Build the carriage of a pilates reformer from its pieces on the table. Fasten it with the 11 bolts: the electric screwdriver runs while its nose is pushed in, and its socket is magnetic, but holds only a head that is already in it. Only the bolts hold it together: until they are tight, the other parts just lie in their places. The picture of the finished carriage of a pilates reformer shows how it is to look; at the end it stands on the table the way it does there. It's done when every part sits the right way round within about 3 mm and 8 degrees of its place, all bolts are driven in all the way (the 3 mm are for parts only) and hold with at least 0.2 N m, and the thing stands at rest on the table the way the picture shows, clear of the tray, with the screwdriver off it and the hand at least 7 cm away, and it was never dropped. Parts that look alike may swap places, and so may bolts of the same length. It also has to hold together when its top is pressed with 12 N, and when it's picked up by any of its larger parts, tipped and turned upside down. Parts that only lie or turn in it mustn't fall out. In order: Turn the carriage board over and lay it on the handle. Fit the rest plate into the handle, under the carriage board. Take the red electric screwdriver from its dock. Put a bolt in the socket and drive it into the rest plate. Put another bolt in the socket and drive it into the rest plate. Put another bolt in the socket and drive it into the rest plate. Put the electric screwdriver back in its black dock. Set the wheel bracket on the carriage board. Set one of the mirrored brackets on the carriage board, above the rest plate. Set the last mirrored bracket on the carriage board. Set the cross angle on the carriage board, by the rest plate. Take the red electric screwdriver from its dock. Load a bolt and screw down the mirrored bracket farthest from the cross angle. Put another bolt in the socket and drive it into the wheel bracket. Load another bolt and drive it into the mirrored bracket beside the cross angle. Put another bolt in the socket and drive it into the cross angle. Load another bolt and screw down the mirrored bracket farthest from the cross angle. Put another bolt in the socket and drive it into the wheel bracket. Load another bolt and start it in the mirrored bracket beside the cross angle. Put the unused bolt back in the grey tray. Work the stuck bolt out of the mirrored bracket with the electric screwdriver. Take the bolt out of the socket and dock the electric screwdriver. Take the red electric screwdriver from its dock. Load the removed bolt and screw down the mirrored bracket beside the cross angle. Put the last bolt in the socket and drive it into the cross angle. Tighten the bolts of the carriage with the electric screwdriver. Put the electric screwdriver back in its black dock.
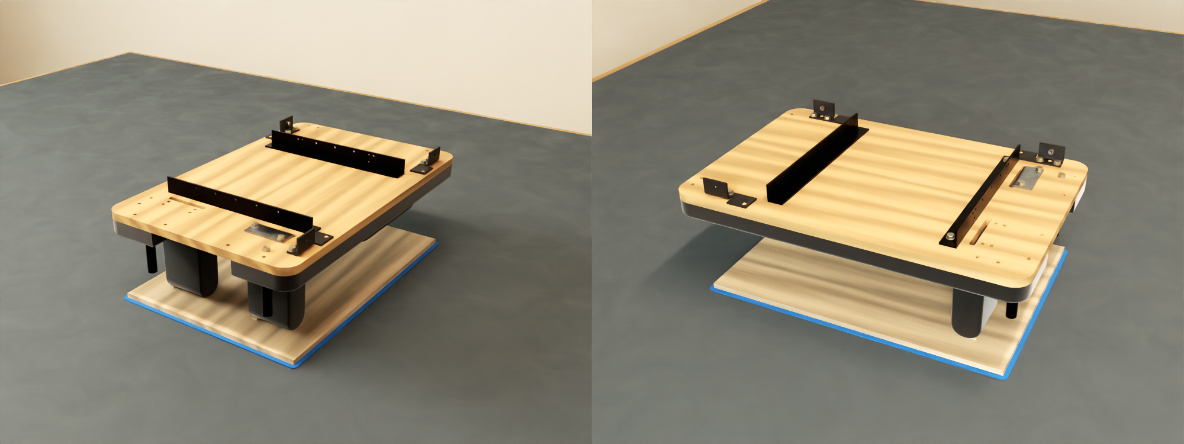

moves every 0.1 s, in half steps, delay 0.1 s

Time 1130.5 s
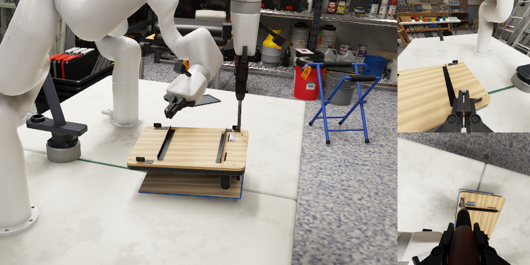C524 R526572518503600502500502400033e436524460 L485611532454541421413499550002e435514589

R404470487 L586504478500502500500e667492687
R407474489 L601502472501500498500
R424476491 L590506468
R447480493 L570512466e583542536
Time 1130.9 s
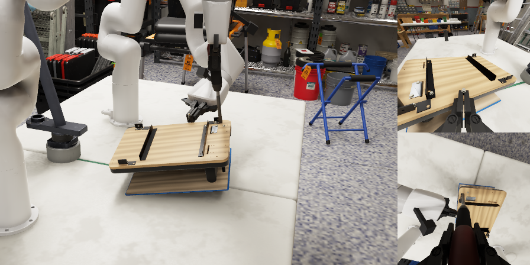C524 R508567515502600501500501400033e418515458 L504612527453540421414499551002e468519623

R467484497500500504500 L541516464
R480490507 L521518464
L503518467
L489514471
